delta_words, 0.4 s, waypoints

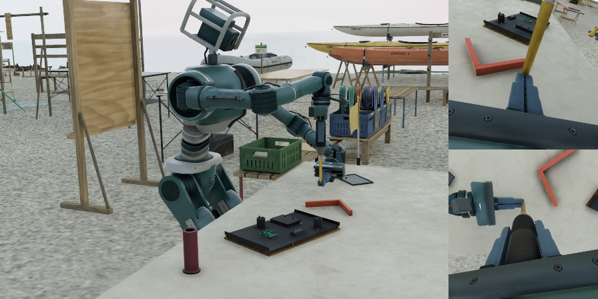R 343 386 2040, 0 100 0, -22 0 -98, 36. L 348 559 2050, -46 29 -84, -88 0 48, 1. Base. Camera 1379, -1 20 98, 100 3 0

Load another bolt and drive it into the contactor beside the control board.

R left 2 away 1 ccw 18 close 36 L up 1 tipaway 0 close 1 B500500500
